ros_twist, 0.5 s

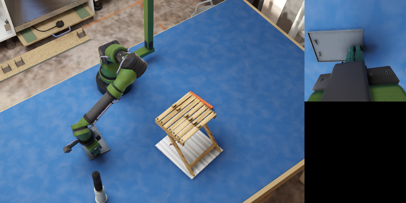R 274 -261 21, -1 20 -98, 100 8 0, 7. Camera 1139 -574 1605, -48 33 -81, 57 82 0

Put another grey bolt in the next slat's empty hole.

twist: {linear: {x: 0.000, y: 0.000, z: -0.006}, angular: {x: 0.00, y: 0.00, z: 0.01}}
gripper: {position: 0.009}
